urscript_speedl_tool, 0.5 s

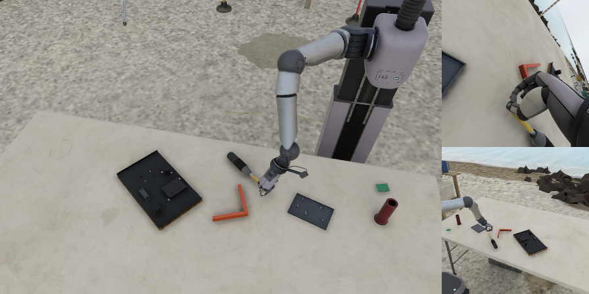R 163 1094 720, 3 99 12, -79 9 -61, 0, tips 15 34 90, 16 45 91, 5 37 57, -9 35 51. Base. Camera 1125, -1 76 65, 100 1 0

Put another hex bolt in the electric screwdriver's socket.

speedl(in_tool([-0.007, -0.013, 0.026, -0.11, -0.01, 0.01]), a=5)
rq_move(255)
set_thumb([0.000, 0.000, 0.000])
set_index([0.000, 0.000, 0.000])
set_middle([0.000, 0.000, 0.000])
set_ring([0.000, 0.000, 0.000])
set_base([0.000, 0.000, 0.000])
